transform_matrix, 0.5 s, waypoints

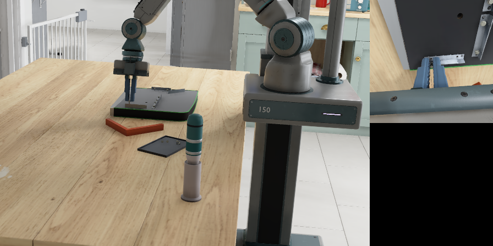R 25 -502 59, 22 0 -97, 1 100 0, 6. Base. Camera 1964 -152 581, -95 -8 -29, -10 99 4
matrix: -0.974 0.007 0.224 0.025 0.007 1.000 -0.002 -0.502 -0.224 0.000 -0.975 0.059; gripper: 0.006
base: 0.000 0.000 0.000

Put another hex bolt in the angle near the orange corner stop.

matrix: -0.973 0.007 0.230 0.024 0.009 1.000 0.009 -0.504 -0.230 0.011 -0.973 0.050; gripper: 0.000
